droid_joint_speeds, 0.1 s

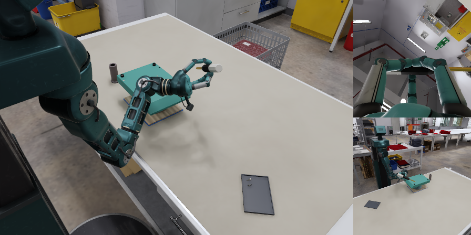R joints -28 14 113 -94 -79 -30, 588 39 274, 95 -25 20, 26 97 -3, 15, tips 0 -8 143, 6 4 144, -28 16 153. Torso joints 546. Base. Camera -33 -556 813, 46 59 -67, 79 -61 1

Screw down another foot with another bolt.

[-0.12, -0.05, 0.10, -0.26, 0.38, -0.53, 1.00, 0.000, 0.000, 0.000, 0.010, 0.000, 0.010, -0.010, 0.010, 0.010, 0.000, 0.000, 0.000, 0.00]
